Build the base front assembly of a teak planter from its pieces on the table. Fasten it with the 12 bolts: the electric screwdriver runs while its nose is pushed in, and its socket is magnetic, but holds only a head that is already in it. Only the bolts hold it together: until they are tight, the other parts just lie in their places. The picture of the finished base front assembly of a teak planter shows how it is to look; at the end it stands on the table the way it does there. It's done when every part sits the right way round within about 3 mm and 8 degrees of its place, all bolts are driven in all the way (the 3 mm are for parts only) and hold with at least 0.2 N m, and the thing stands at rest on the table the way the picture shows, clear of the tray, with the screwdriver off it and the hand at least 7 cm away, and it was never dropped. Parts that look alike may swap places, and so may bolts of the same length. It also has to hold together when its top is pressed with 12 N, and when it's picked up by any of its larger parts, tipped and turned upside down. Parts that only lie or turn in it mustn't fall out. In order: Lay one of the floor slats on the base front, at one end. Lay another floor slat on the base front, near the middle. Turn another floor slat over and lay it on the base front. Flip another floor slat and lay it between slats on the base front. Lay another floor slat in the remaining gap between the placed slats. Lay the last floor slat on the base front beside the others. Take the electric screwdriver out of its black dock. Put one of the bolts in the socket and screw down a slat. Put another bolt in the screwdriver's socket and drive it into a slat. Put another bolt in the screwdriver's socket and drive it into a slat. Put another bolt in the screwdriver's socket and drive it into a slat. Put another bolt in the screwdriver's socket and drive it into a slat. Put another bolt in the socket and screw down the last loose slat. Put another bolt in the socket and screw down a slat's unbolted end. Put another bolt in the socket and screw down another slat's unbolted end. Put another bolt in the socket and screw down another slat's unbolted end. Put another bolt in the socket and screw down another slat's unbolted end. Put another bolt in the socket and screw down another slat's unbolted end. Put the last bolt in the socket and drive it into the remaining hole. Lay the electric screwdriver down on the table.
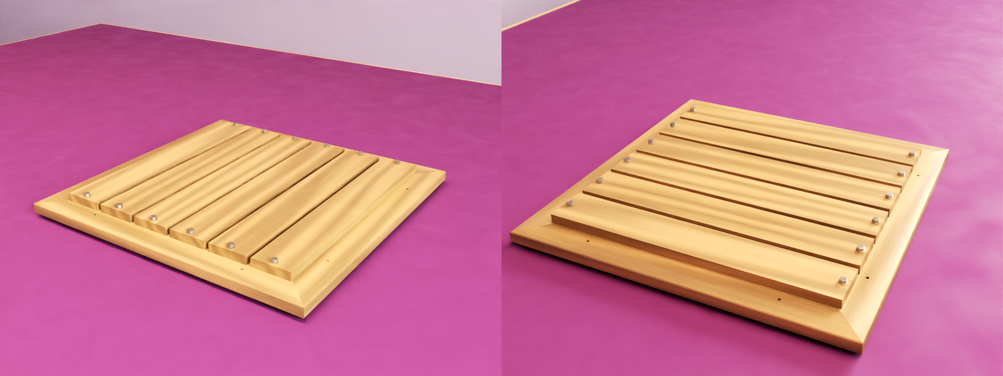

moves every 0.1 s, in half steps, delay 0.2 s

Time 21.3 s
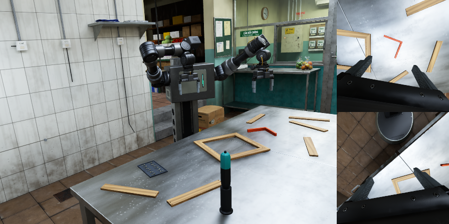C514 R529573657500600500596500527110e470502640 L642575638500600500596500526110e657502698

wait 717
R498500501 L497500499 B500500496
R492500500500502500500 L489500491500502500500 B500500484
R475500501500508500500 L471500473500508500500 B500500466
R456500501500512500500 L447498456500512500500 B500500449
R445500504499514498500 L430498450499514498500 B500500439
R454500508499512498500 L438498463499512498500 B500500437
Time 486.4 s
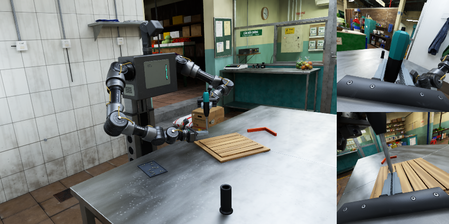C514 R548619590594510532532500405002e428584549 L546580585481501402402500519032e597574704

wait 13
L500502500
L500506500
L501510502
L499512503
L500512500e499500498
L500510500
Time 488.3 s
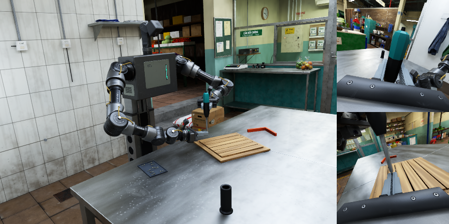C514 R547620590594511532532500405002e428584549 L546581585481500402402499519032e597575704

R500492500
hold
L498500501
L498498501
L498496501
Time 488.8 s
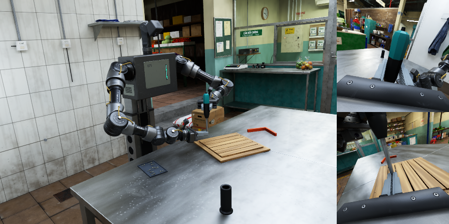C514 R547619590594511532532500405002e428584549 L546582585481500402402499519032e597575704

L498496501
hold
hold
hold
hold
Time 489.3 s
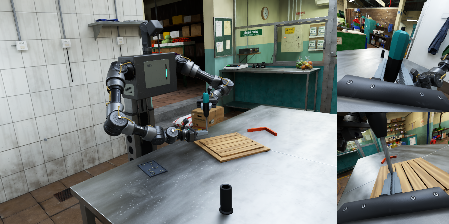C514 R547619590594510532532500405002e428584549 L546581585481500402402500519032e597574704

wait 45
R500500500500500500514
R500500500500500500508
hold
hold
R494500500 L501494502
R477498494 L501486502
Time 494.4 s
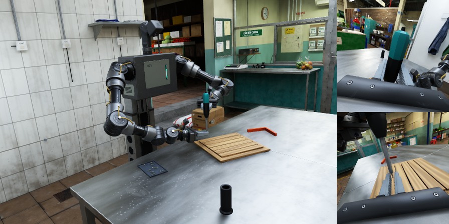C514 R548619590594510532532500405010e428584549 L546581585481501402402500519032e597574704

R457496484499498503500 L505482503
R439496471496498508500 L511484503
R426500458491496518500 L525492505
R419508448484492530500 L541502510
R413512437477490541500e445398452 L559508515
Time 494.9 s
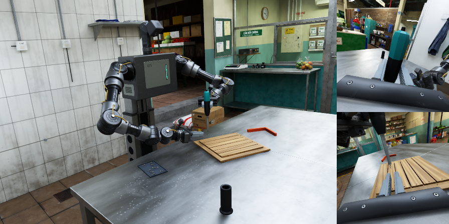C514 R536619585593517533534499406010e417578545 L548579586481501402402500519032e599572705

R410514432475490548500 L571512520
R407514430473490548500 L577514520
R406514426474490550500 L577516520
R406514424474490550500 L577514520
R405514423474490550500 L579516518
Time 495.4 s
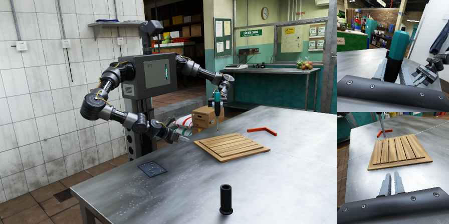C514 R513622568576557532543494410010e405554536 L566582590481500402402500519032e602567716

R404512425474490550500e500430485 L579516518e510478524
R403510423474490550500 L577514518
R403508423474488552500 L579514520
R401508424474488552500 L579514520
R401506424474490550500 L579514518
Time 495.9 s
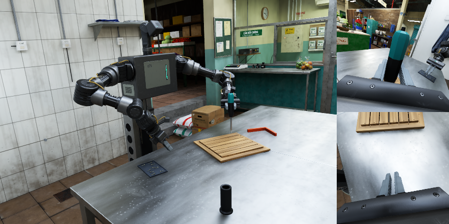C514 R491625550546586522552494415010e402540533 L584586595481500402402500519032e603563721

R409506428475490548500 L574514515
R419510433476492543500e537474493 L565518513
R439522450481494533500 L545522511
R461532468488496523500 L525526507
R479538486 L509524503
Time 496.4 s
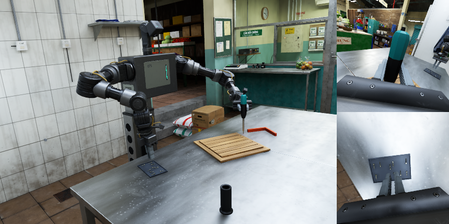C514 R468628531506600503560499420010e409531531 L604592599481501402402500519032e604562724

R492534496 L500520500
R497520499 L497510499
hold
hold
hold
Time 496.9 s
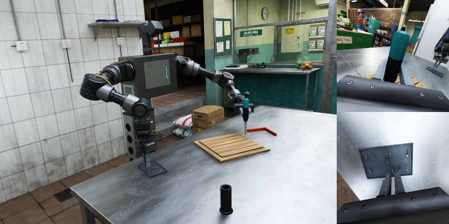C514 R465635529500600501561500421010e412534531 L605596599481501402402500519032e603565723

hold
hold
hold
hold
hold
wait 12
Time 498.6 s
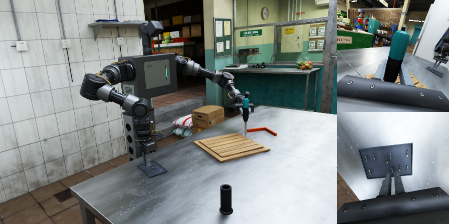C514 R465635529500600501561500421010e412534531 L605596599481501402402500519032e603565723

hold
hold
hold
hold
hold
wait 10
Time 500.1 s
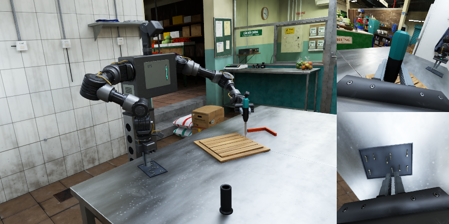C514 R465635529500600501561500421010e412534531 L605596599481501402402500519032e603565723

hold
L498500501
L498504501
L498506501
L498506501
L498504501
L498504501
hold
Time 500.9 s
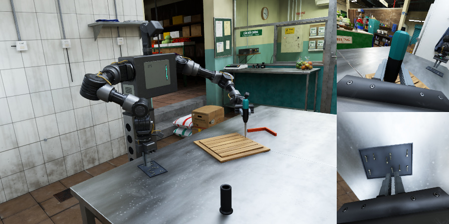C514 R465635529500600501561500421010e412534531 L605598599481501402402500519032e602566723

L500504500
hold
hold
hold
hold
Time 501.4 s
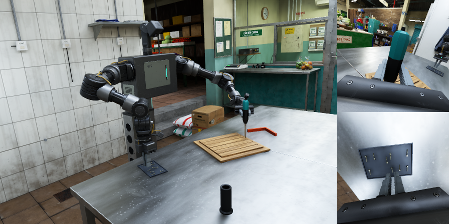C514 R465635529500600501561500421010e412534531 L605599599481501402402500519032e602566722

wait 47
L498500501
L498504501
L498510501
L500512500
L500512500
L498514501
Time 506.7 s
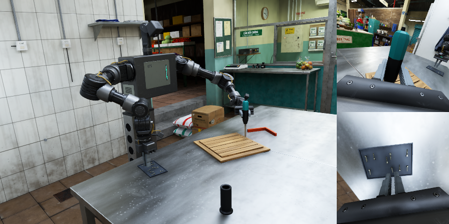C514 R465635529500600501561500421010e412534531 L604600599481500402402500519032e602567722

L498514501
hold
hold
hold
hold
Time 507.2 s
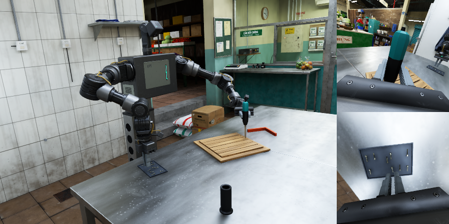C514 R465635529501600500561500421010e412534531 L604601599481500402402500519032e601568722

Le492510502
R500504500 L500510500
R500516500498504501500 L500512500
R500528500
R500530500500504500500
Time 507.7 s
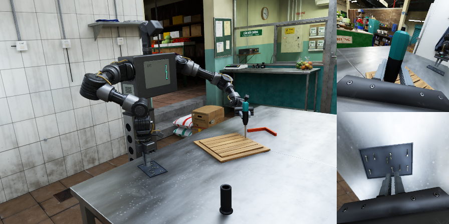C514 R465635529501600501561500421010e412534531 L604601599481500402402500519032e601569722

R500524500
R502518499500502500500
R500514500 L498510501
L500512500
hold
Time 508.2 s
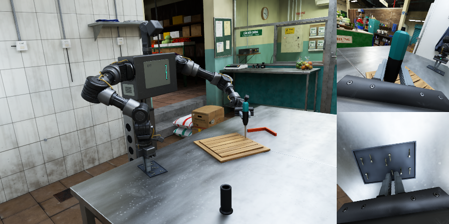C514 R465642530500600500559500419010e414538531 L604601599481500402402500519032e601569722

R502502499500500500497
hold
hold
R501502497500500500497 L500512500
hold
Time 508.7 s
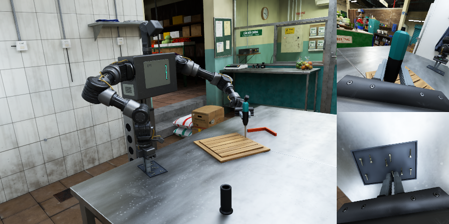C514 R465642530500600500559500419004e414538531 L604602599481500402402500519032e600569722

hold
hold
hold
R501502497500500500505 L498512501
hold
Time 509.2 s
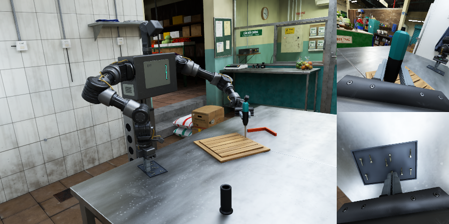C514 R465642530500600500559500419002e414538531 L605602599481500402402500519032e600569722

hold
L500512500
hold
hold
hold
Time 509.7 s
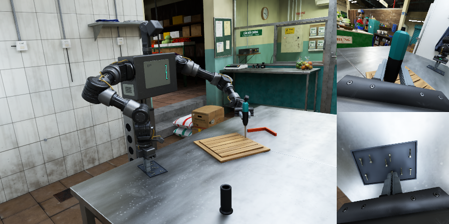C514 R465642530500600500559500419002e414538531 L604602599481500402402500519032e600570722

L500512500
hold
R502494499
R502476499
R507460502 L500512500
